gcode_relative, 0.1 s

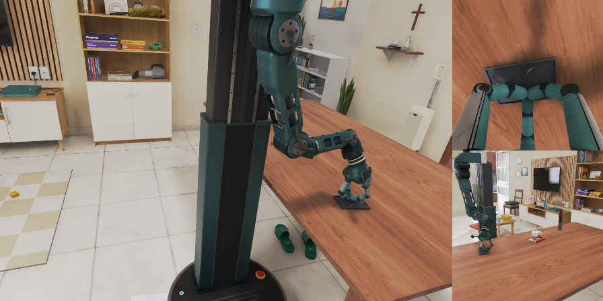R 74 423 11, 0 0 -100, -81 -59 0, 2, tips 0 -10 135, 7 4 134, -8 5 134. Base. Camera 772 -365 627, -84 32 -44, 32 94 8

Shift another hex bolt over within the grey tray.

G91 G1 X0.4 Y0.5 Z4.0 A0.0 B0.0 C0.0 S0.0
